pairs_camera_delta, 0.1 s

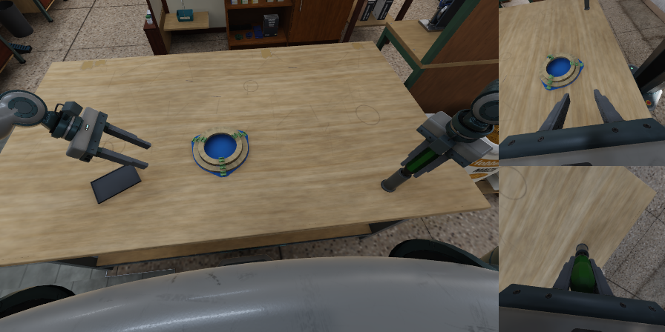R 477 4 622, 2 49 87, 51 75 -43, 34. L -310 -33 627, 63 33 70, 11 86 -50, 60. Camera 676, 0 -50 -86

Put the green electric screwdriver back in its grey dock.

R: position x=+1 y=+2 z=+3 grip=-10 | L: position x=+0 y=+0 z=+0
